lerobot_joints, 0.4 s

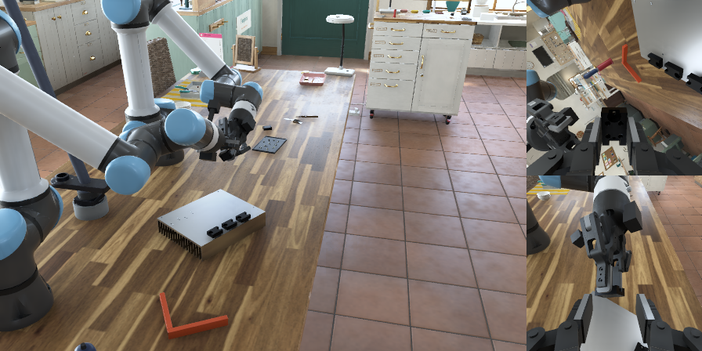R joints 11 -2 126 143 32 -69, 432 -4 272, 1 86 -51, 100 0 1, 44. L joints -2 -1 136 127 19 -39, 427 73 221, -1 -95 -31, 51 26 -82, 24. Camera 802 -1122 781, -20 87 -46, 97 22 0
{"right_j1.pos": 10.8, "right_j2.pos": -1.6, "right_j3.pos": 126.4, "right_j4.pos": 142.7, "right_j5.pos": 31.8, "right_j6.pos": -69.3, "right_grip.pos": 51, "left_j1.pos": -2.1, "left_j2.pos": -1.3, "left_j3.pos": 136.5, "left_j4.pos": 126.6, "left_j5.pos": 18.6, "left_j6.pos": -38.9, "left_grip.pos": 28}

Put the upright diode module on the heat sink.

{"right_j1.pos": 10.7, "right_j2.pos": -1.5, "right_j3.pos": 126.4, "right_j4.pos": 142.6, "right_j5.pos": 31.7, "right_j6.pos": -69.4, "right_grip.pos": 51, "left_j1.pos": 4.2, "left_j2.pos": 9.2, "left_j3.pos": 136.4, "left_j4.pos": 160.5, "left_j5.pos": 15.2, "left_j6.pos": -16.0, "left_grip.pos": 16}
